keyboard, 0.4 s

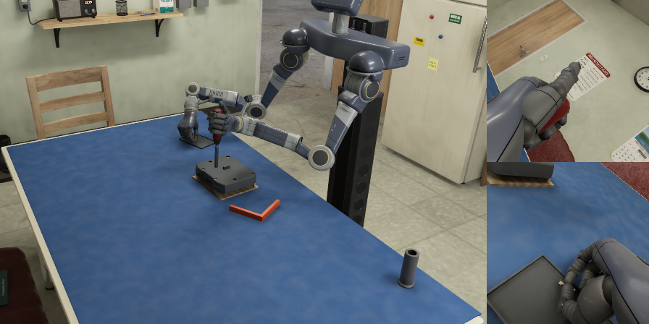R -197 959 2064, 20 97 -16, -35 -9 -93, 0, tips 18 39 106, 19 52 108, 7 44 65, -10 42 58, -22 41 53. L -125 655 1645, -94 -30 -17, -24 21 95, 0, tips 69 -93 79, 21 -46 89, 5 -35 79, -11 -29 65, -27 -39 72. Base. Camera 1728, 1 45 89, 100 -2 0

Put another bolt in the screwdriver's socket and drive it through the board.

R> d7 r35 s13 k3 e2 l4 thumb 1 2 -2 index 1 -2 -2 middle 0 1 -1 ring 0 1 -2 L> a2 r3 w12 i1 e1 j1
